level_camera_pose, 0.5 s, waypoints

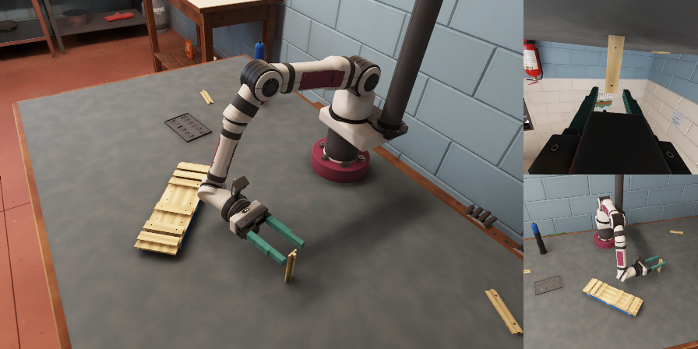R 80 591 446, 72 0 -70, 70 0 72, 46. Camera 685, 3 66 75, 100 -4 0
R520648362572500430570500572046

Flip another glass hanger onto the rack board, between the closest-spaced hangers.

R520648361572500430570500572019
